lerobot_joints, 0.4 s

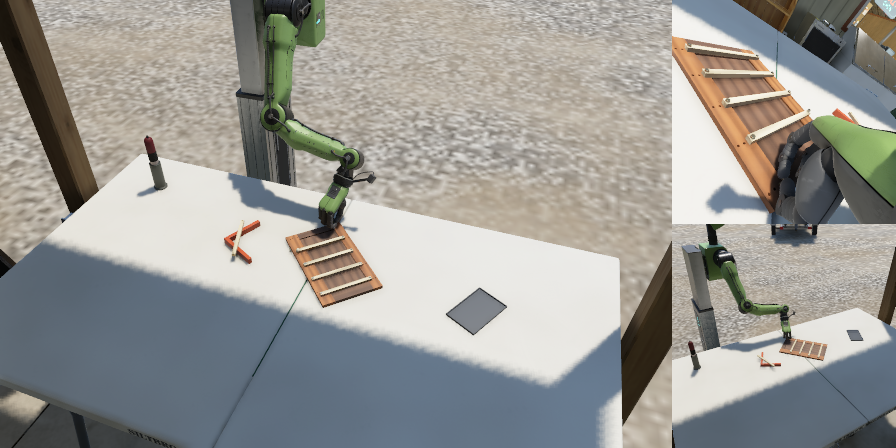R joints 2 36 77 -91 106, 359 -529 15, 0 -1 -100, -37 -93 1, 0, tips 14 39 105, 23 52 107, 7 45 76, -10 41 67. Torso joints 764. Base. Camera 821 -1827 1197, -25 72 -65, 95 32 -1
{"j1.pos": 2.5, "j2.pos": 35.9, "j3.pos": 76.7, "j4.pos": -91.5, "j5.pos": 106.0, "grip.pos": 0, "thumb_x.pos": 14.5, "thumb_y.pos": 38.8, "thumb_z.pos": 105.4, "index_x.pos": 22.6, "index_y.pos": 51.8, "index_z.pos": 107.3, "middle_x.pos": 6.7, "middle_y.pos": 44.7, "middle_z.pos": 75.6, "ring_x.pos": -10.1, "ring_y.pos": 41.0, "ring_z.pos": 67.3, "t1.pos": 763.5, "forward.pos": 0.0, "left.pos": 0.0, "turn_left.pos": 0.0}

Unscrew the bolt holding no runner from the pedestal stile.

{"j1.pos": 2.3, "j2.pos": 35.9, "j3.pos": 76.6, "j4.pos": -91.4, "j5.pos": 106.0, "grip.pos": 0, "thumb_x.pos": 7.9, "thumb_y.pos": 35.6, "thumb_z.pos": 106.2, "index_x.pos": 27.4, "index_y.pos": 55.4, "index_z.pos": 107.9, "middle_x.pos": 6.7, "middle_y.pos": 44.7, "middle_z.pos": 75.7, "ring_x.pos": -10.1, "ring_y.pos": 41.0, "ring_z.pos": 66.5, "t1.pos": 763.5, "forward.pos": 0.0, "left.pos": 0.0, "turn_left.pos": 0.0}
